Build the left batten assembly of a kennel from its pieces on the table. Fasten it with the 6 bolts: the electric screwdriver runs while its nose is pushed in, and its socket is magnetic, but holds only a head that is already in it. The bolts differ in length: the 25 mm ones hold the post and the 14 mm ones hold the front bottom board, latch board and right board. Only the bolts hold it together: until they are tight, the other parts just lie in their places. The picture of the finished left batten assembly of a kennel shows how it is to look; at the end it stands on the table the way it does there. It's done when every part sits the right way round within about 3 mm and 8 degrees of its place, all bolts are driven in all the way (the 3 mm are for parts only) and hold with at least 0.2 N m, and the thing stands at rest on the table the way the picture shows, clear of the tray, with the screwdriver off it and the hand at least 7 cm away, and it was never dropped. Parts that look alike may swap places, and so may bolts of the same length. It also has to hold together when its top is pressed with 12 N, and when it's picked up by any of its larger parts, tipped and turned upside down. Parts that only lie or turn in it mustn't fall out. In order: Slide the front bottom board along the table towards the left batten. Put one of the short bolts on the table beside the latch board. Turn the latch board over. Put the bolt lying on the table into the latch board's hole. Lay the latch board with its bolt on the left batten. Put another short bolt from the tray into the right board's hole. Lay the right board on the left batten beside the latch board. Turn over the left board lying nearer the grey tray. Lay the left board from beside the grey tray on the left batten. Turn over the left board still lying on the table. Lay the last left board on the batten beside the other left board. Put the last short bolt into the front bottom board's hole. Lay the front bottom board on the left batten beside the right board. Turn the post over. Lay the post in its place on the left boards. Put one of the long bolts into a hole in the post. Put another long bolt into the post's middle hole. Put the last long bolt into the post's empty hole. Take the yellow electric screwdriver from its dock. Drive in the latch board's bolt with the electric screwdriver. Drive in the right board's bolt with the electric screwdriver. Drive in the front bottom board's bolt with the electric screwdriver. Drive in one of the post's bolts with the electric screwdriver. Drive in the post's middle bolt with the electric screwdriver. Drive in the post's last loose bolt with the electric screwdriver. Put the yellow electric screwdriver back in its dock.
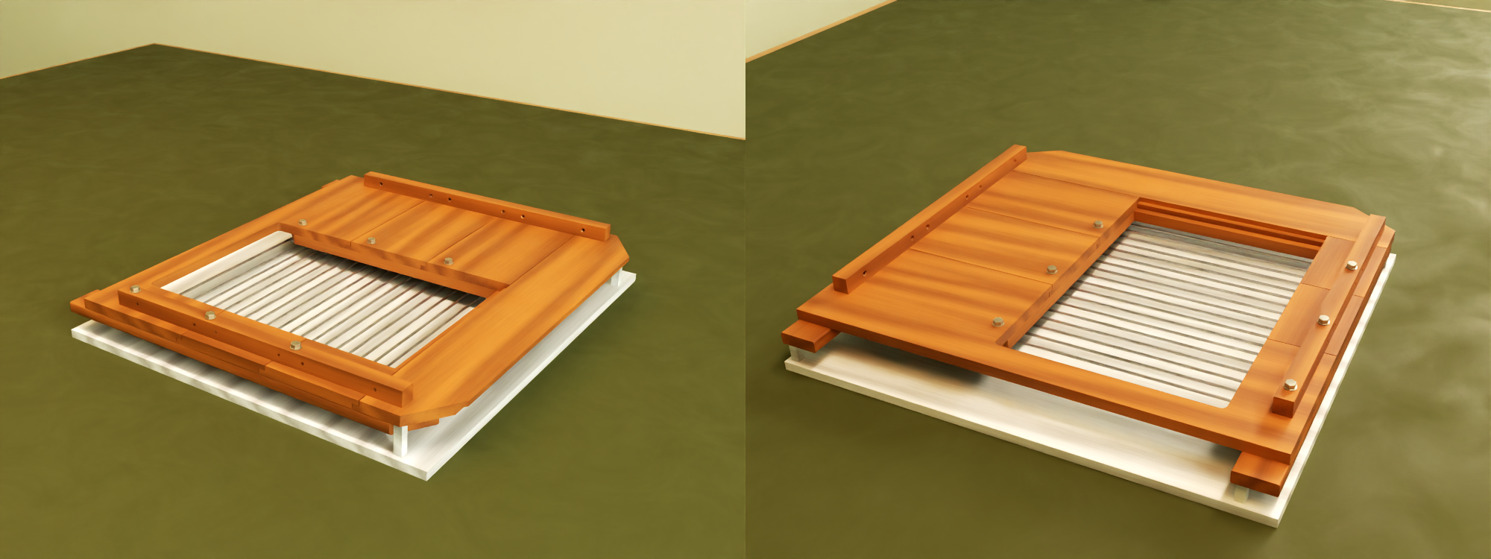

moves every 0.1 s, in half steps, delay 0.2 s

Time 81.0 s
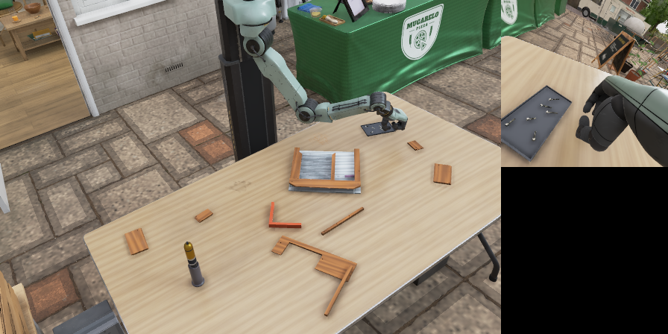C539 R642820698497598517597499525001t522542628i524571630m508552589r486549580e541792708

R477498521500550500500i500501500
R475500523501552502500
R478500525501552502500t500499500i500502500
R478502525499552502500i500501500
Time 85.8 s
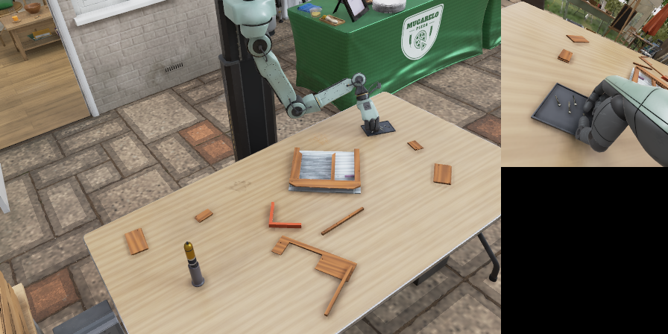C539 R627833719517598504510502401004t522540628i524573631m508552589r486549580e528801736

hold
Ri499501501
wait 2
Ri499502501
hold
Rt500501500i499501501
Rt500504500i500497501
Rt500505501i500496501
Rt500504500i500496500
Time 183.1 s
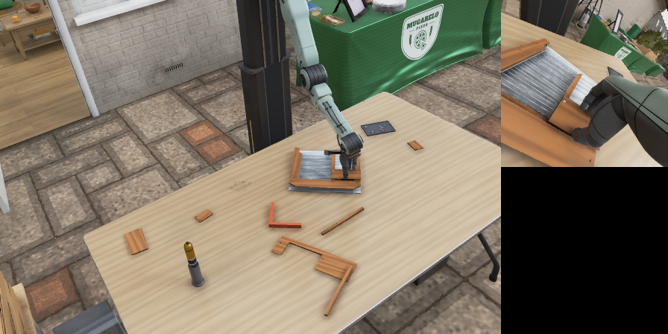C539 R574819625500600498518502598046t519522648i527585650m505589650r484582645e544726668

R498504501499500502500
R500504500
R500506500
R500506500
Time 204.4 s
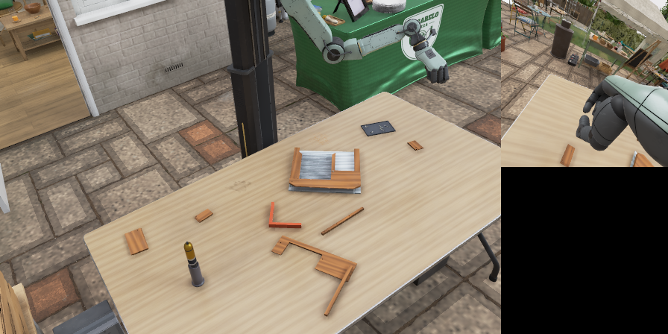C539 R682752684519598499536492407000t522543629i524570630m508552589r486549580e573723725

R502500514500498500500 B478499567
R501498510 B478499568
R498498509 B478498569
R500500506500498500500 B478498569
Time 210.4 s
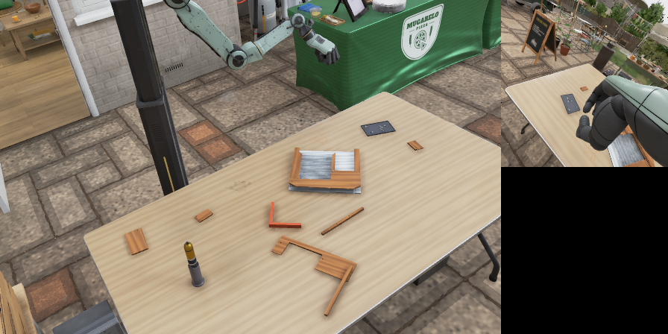C539 R573752752517598509580492440000t522543629i524570630m508552589r486549580e461724729

R500500492500502500500 B517499433
B517499433
B517499434
R501500502 B516499436
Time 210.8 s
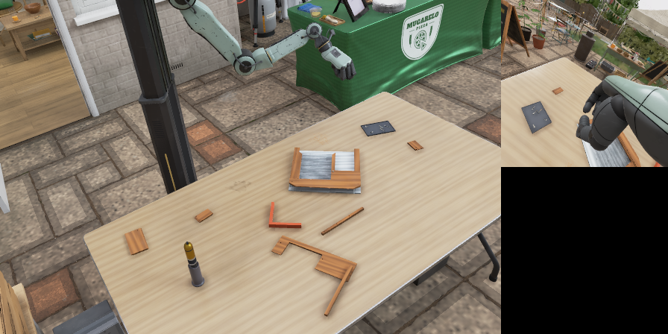C539 R587752705519598505562492422000t522543629i524570630m508552589r486549580e472724713

R500498508499498498500 B515499439
R499498513 B515499442
R500500516500498500500 B514499445
R505500517 B513499449
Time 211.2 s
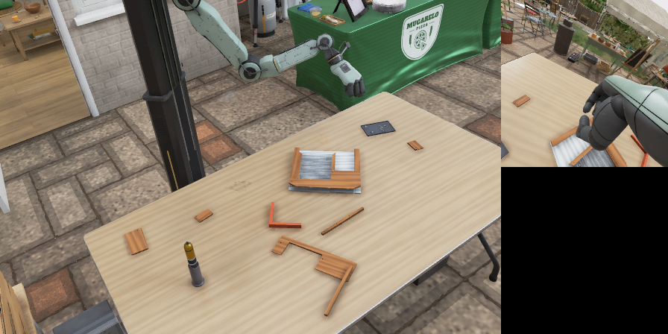C539 R590752667519598501546492411000t522543629i524570630m508552589r486549580e478724697

R508500521500496500500 B512500455
R507500525500494500500 B510500460
R508498529 B509500465
R508498529500496500500 B508500471
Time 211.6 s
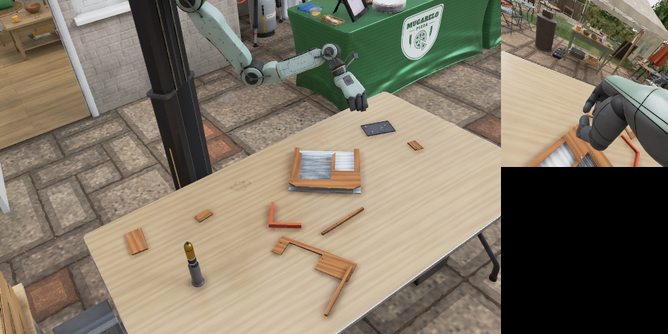C539 R588752640519598498533492406000t522543629i524570630m508552589r486549580e482724685

R512498530500494500500 B506500477
R513500532500494500500 B504500483
R514500536500494500500 B502500490
R514500536500494500500
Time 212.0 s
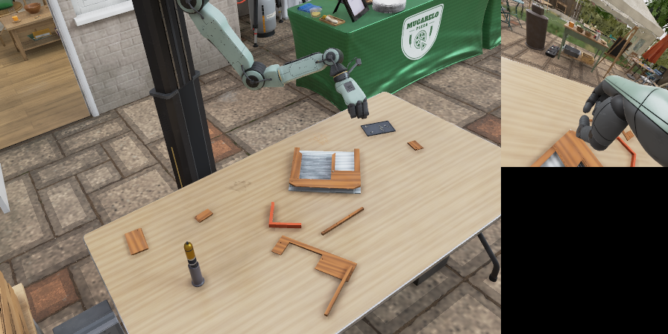C539 R587752628519598497528492404000t522543629i524570630m508552589r486549580e484723678

R514498536
R509498526500496500500
R506500515
hold
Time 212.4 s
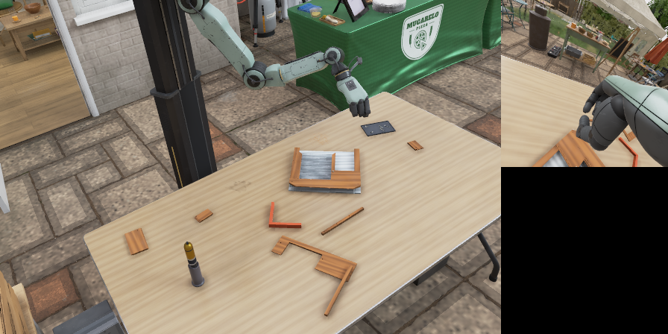C539 R589752633519598498530492405000t522543629i524570630m508552589r486549580e485723679

hold
hold
hold
hold
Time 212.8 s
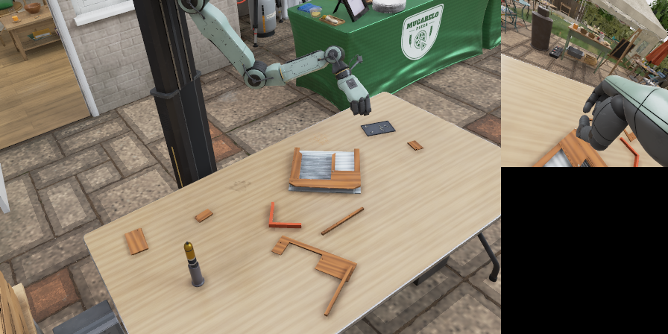C539 R590752635519598498531492405000t522543629i524570630m508552589r486549580e485723680

hold
hold
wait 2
R500502500
R500510500e500510500
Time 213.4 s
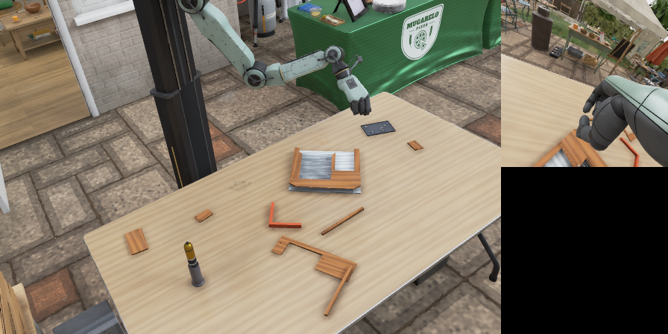C539 R590752635519598498531492405000t522543629i524570630m508552589r486549580e485723680

R500518500e500520500
R500526500e500528500
R500534500e500534500
R500542500e500544500
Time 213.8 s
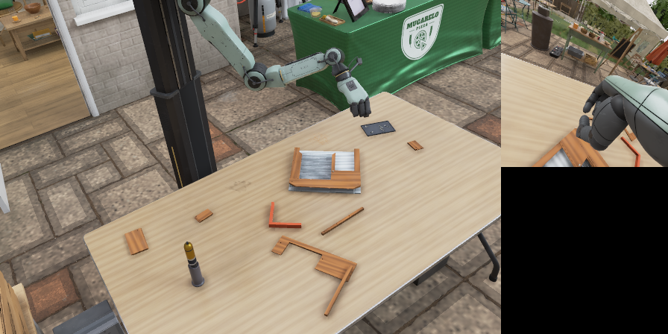C539 R590755635519598498531492405000t522543629i524570630m508552589r486549580e485725680

R500548500e500550500
R500554500e500558500
R500560500e502566499
R500566500e502576499
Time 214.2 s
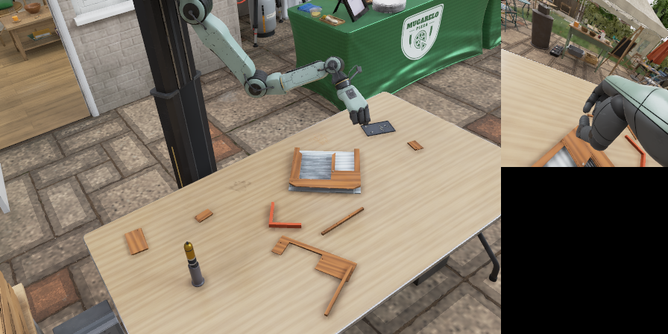C539 R590765635519598498531492405000t522543629i524570630m508552589r486549580e485734680

R500568500e504586499
R500570500e508596498
R500572500e510608497
R500574500e513620496
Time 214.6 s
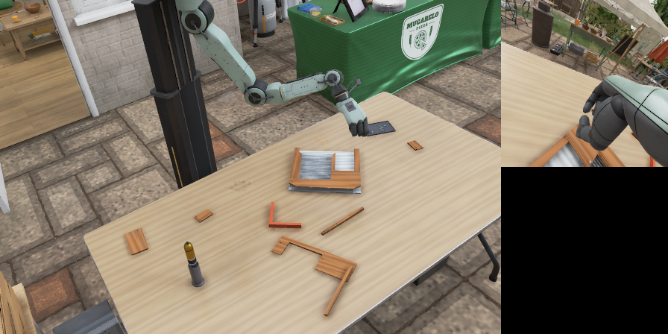C539 R590780635519598498531492405000t522543629i524570630m508552589r486549580e484745680

R502572499e518630497
R502572499e520640497
R500570500e522650496
R502564499e524658495
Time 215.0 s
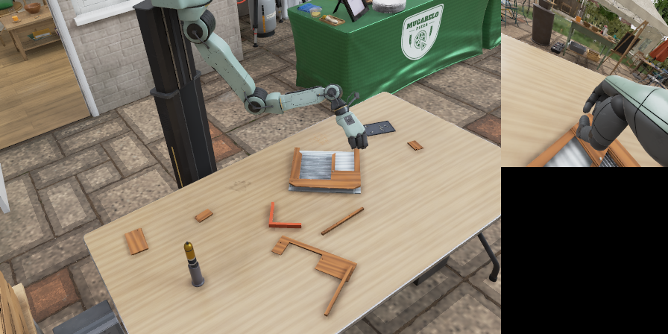C539 R590797635520598498531492405000t522543629i524570630m508552589r486549580e482756681

R502560499e528662494
R502556499e529664494
R502550499e529664494
R504542499e531662493
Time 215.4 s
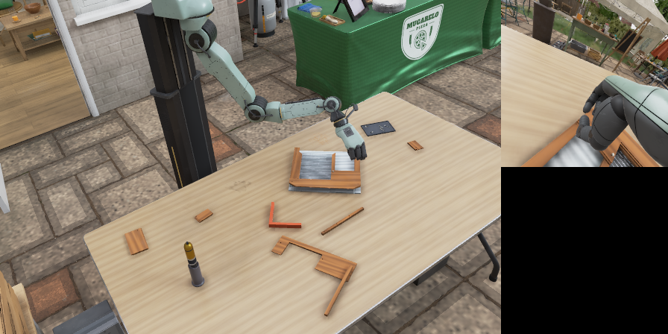C539 R590811635520598498532491405000t522543629i524570630m508552589r486549580e481766681

R504534499e531654493
R502526499e531646493
R502518499e529632494
R504510499e529614494
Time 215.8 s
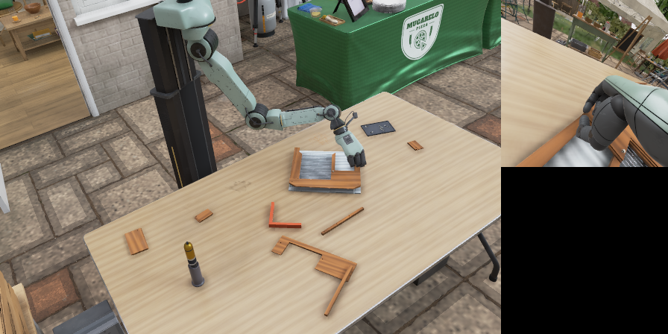C539 R590820635520598498532491405000t522543629i524570630m508552589r486549580e481776681

Re528596494
Re524578495
Re520562497
Re516544498
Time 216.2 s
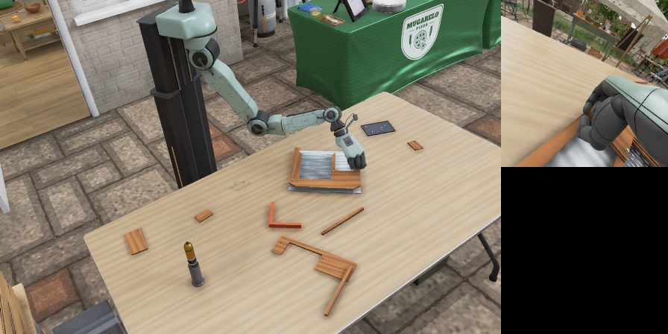C539 R590822635520598498531492405000t522543629i524570630m508552589r486549580e482786681

hold
R500500500
hold
hold
